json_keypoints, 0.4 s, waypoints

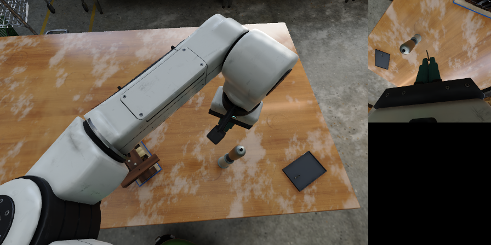R 686 170 286, 0 0 -100, 8 100 0, 6. Base. Head 20 68. Camera 496 215 706, 35 13 -93, 34 -94 0
{"arm": {"points": [685.8, 170.3, 405.7, 685.2, 156.9, 285.7, 687.1, 182.7, 285.6]}, "base": [0.0, 0.0, 0.000], "head": [0.349, 1.188]}

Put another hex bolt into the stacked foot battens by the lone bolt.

{"arm": {"points": [667.1, 251.7, 320.1, 677.0, 244.4, 200.3, 669.3, 263.1, 200.2]}}
